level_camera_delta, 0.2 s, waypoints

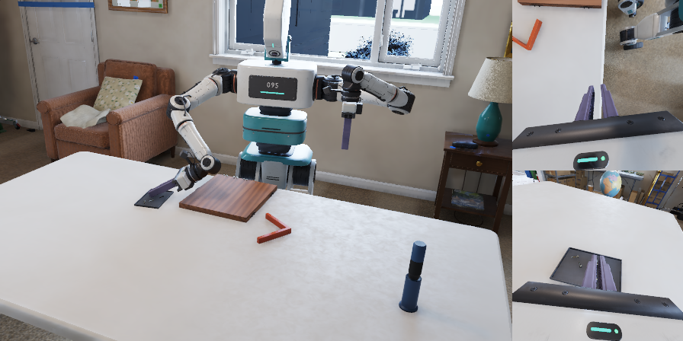R -370 746 1599, -86 50 8, 9 0 100, 6. L 342 532 1599, 0 100 0, 21 0 98, 16. Base. Camera 767, 1 37 93, 100 -3 0

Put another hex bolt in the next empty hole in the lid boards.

R506484502502497499494 L500500500 B500500500
